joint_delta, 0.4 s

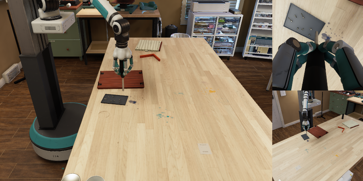R joints 40 60 63 1 58 -8, 584 -439 950, 0 3 -100, 84 -55 -1, 25, tips 0 -19 146, 15 -5 146, 10 15 146, -14 20 146, -24 -7 146. Torso joints 780. Base. Camera 683 -1569 1505, -2 86 -52, 100 2 0

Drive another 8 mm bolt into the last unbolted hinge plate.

R528549448471485553485t501530478i473508481m477471470r518467474l537511472 B500500500
